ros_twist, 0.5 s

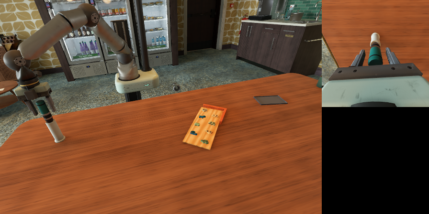R 513 -392 174, 3 0 -100, -9 100 0, 62. Base. Camera 1216 11 522, -84 15 -53, 22 97 -8

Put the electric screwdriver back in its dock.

twist: {linear: {x: -0.001, y: 0.001, z: 0.194}, angular: {x: 0.00, y: 0.00, z: 0.00}}
gripper: {position: 0.062}
cmd_vel: {linear: {x: 0.000, y: 0.000}, angular: {z: 0.000}}
